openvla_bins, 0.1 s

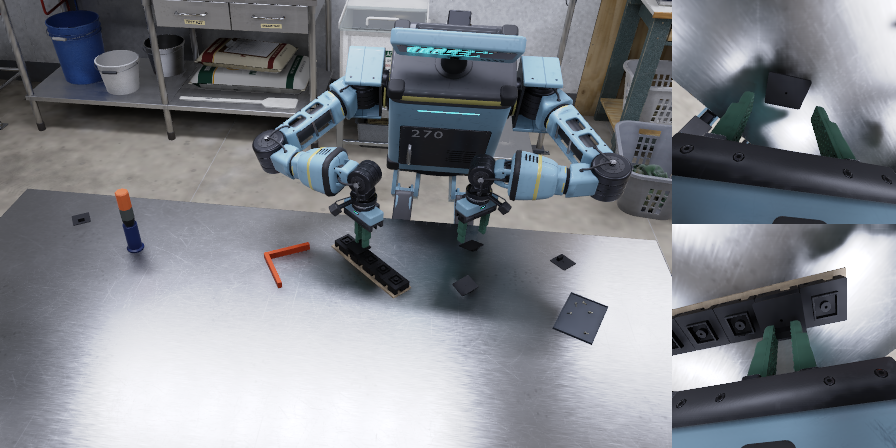R 73 46 1700, 0 79 61, -61 -48 62, 17. L 383 27 1738, 0 79 61, -85 32 -41, 68. Base. Camera 1133, 0 -79 -61

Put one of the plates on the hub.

128 129 130 128 128 128 0 128 128 128 128 128 128 157 128 128 128
